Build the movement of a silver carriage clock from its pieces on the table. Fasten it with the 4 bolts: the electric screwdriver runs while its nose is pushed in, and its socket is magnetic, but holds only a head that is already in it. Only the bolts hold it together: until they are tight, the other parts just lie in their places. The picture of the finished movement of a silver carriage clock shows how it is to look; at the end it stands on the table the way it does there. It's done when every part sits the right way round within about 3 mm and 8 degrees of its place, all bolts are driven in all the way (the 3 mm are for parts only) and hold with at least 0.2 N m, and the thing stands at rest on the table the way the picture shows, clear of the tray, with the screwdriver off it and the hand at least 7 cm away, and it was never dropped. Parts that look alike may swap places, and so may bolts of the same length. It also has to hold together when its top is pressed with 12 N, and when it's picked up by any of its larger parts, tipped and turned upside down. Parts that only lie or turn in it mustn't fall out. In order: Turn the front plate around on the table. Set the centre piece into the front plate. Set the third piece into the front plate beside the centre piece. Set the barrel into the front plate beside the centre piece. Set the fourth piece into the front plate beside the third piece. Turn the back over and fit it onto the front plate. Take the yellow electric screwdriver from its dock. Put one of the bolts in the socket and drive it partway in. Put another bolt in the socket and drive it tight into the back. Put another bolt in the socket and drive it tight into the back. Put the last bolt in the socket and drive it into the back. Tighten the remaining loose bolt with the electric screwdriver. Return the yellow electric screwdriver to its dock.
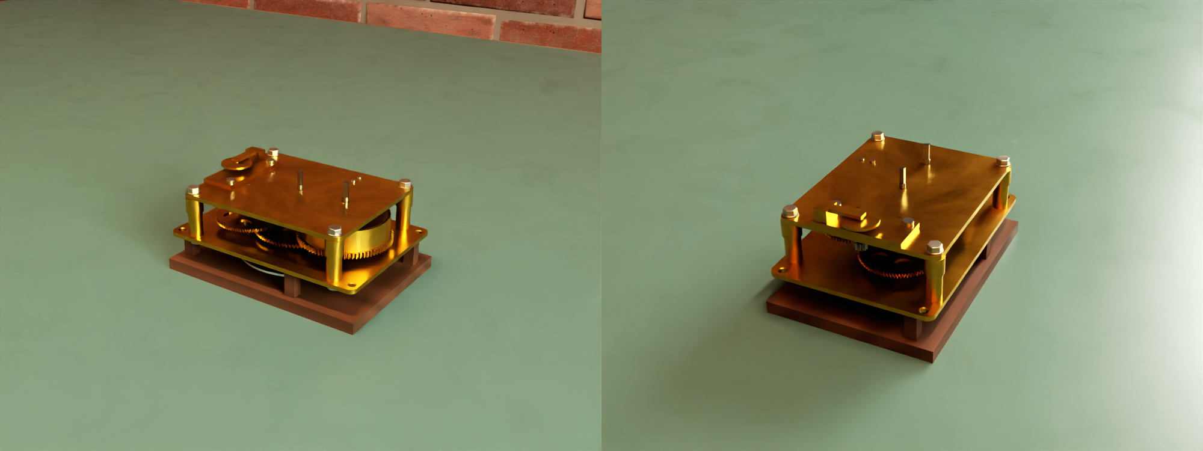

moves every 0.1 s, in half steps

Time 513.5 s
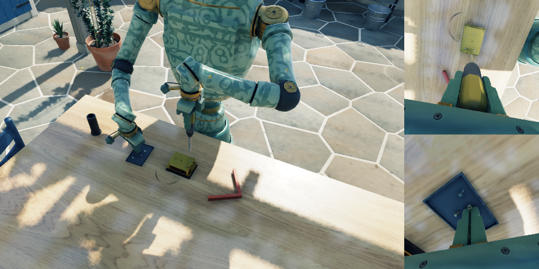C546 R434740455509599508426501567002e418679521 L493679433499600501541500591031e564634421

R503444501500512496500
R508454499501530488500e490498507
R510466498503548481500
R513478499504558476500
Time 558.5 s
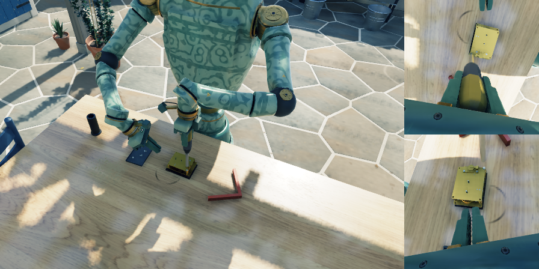C546 R461719438559581496492501400004e407664509 L491691423498600500541500591031e564642424

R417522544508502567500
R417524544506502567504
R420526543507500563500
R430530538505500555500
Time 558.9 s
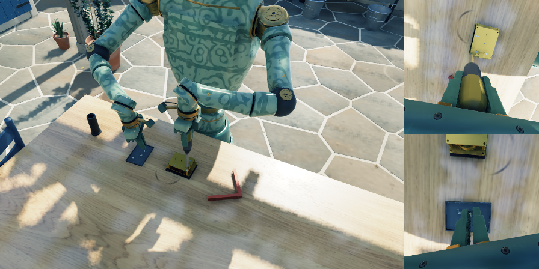C546 R444725447517599500490501400006e399657510 L491691423498600500541500591031e564642424

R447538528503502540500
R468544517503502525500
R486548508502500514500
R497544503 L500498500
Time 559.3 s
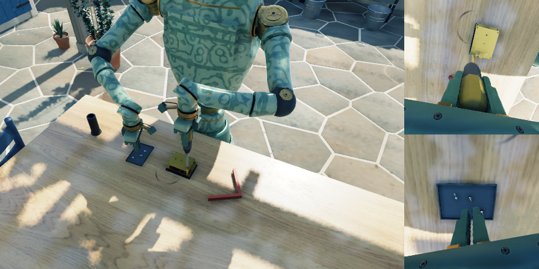C546 R438735450500600501489501401006e400658510 L491691423498600500541500591031e564642424

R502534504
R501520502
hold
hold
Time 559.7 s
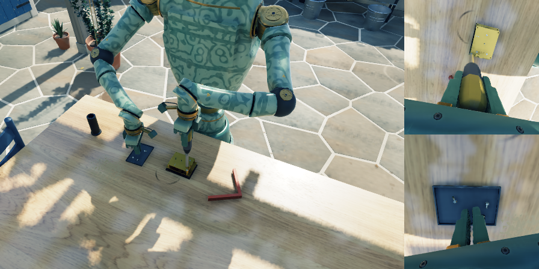C546 R438738451500600501489501401006e402660510 L491691423498600500541500591031e564642424

hold
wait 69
R497498499500498504500
R491494495500492515500
R483492492501486530500
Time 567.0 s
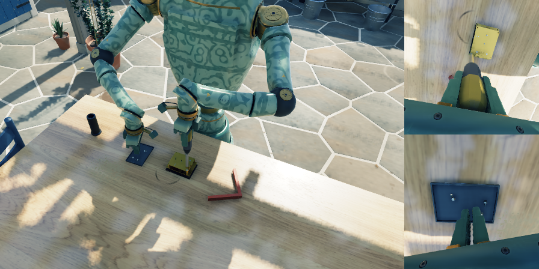C546 R437738450493600501493501400006e403660509 L491691423499600500541500591031e564642424

R475494487499478547500
R470496483500476553500
R476500485501480546500
R484502490500486533500
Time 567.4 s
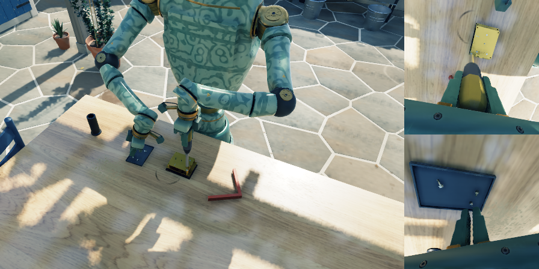C546 R432738447461592498508501400006e409660502 L491691423498600500541500591031e564642424

R492502497499494518500
hold
hold
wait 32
R500500500
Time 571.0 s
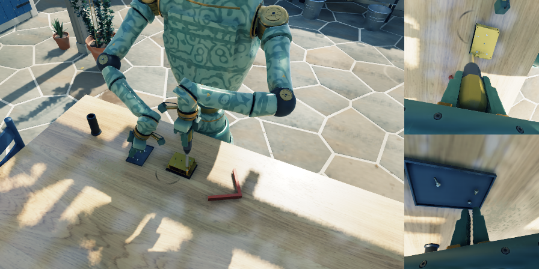C546 R431738447456590497509501400006e411661501 L491691423498600500541500591031e564642424

R498504501
R496508502500502500500
R494514501500504500500
R491516500500504500500
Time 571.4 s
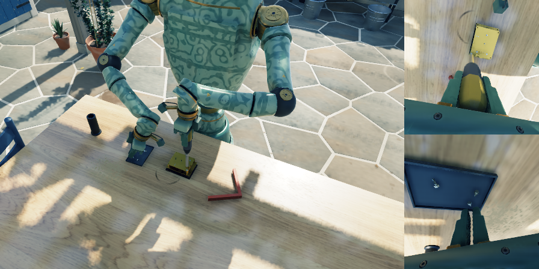C546 R430740447456590498508501400006e412661501 L491691423498600500541500591031e564642424

R492514501
R494512501500502500500
R496508502
R498504501
